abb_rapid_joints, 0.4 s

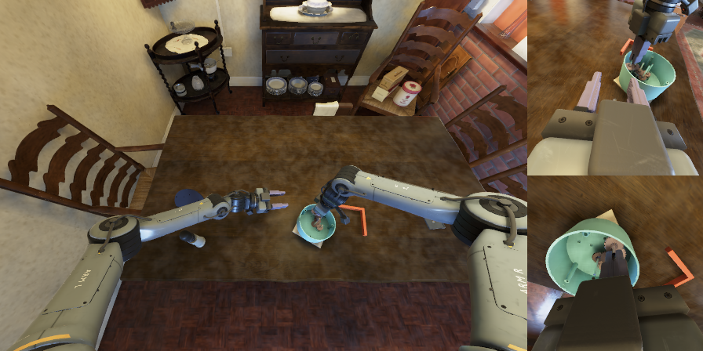R joints 76 41 -111 92 -60 -11 95, 455 -250 91, 0 0 -100, 70 -72 0, 4. L joints 53 26 -99 78 0 20 52, 491 -84 143, 16 -94 -31, -99 -17 0, 46. Torso joints 752. Base. Head 0 62. Camera 224 0 866, 47 0 -88, 0 -100 0
T_ROB_R: MoveAbsJ [76.4,41.0,-110.8,91.6,-60.4,-10.7,95.4], vmax, fine, tool0;
T_ROB_R: g_MoveTo 3.7;
T_ROB_L: MoveAbsJ [53.2,26.4,-98.7,77.6,-0.2,20.2,52.0], vmax, fine, tool0;
T_ROB_L: g_MoveTo 45.7;
Set_torso [752.1];
Set_base [0.0,0.0,0.0];
Set_head [0.0,61.9];

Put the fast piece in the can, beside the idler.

T_ROB_R: MoveAbsJ [75.9,41.2,-110.7,91.4,-59.7,-11.4,95.8], vmax, fine, tool0;
T_ROB_R: g_MoveTo 0.4;
